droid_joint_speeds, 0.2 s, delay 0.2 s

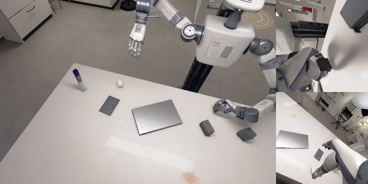R joints 52 126 -31 115 119 -66 4, 344 -488 1169, 0 0 -100, 100 0 0, 96, tips 15 -12 123, 21 106 124, 4 106 125, -13 107 122, -28 104 102. L joints 33 46 -50 105 109 -89 -144, 364 113 801, 6 -69 -72, 99 10 -1, 38, tips 15 -20 124, 24 -73 125, 7 -73 125, -10 -43 56, -22 -42 51. Torso joints 650. Base. Camera 1046 -303 1784, -54 -14 -83, -29 96 2

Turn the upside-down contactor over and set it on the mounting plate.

[0.00, 0.00, 0.00, 0.00, 0.00, 0.00, 0.00, 0.00, 0.000, 0.000, 0.000, 0.000, 0.000, 0.000, 0.000, 0.000, 0.000, 0.000, 0.000, 0.000, 0.000, 0.000, 0.000, 0.31, -0.08, -0.19, -0.02, -0.04, -0.14, 0.96, 0.76, 0.000, 0.000, 0.000, 0.000, 0.000, 0.000, 0.000, 0.000, 0.000, 0.000, 0.000, 0.000, 0.000, 0.000, 0.000, 0.000, 0.000, 0.000, 0.00]
